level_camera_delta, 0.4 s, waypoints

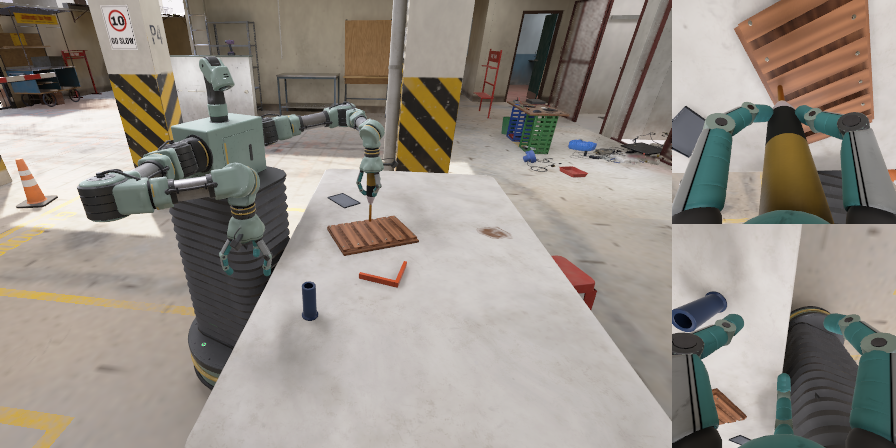R -230 533 780, 0 100 1, -84 -1 54, 96, tips 0 -56 147, 48 28 147, -49 28 147. L 142 548 1315, 3 100 -6, 42 -6 -91, 30, tips 0 22 145, 19 -11 145, -21 -14 146. Base. Camera 702, 0 47 88, 100 0 0

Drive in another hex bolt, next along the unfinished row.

R501500500501500501501t500500500i500500500m500500500 L500510500499500501486t500470481i463520470m539525469 B500500500
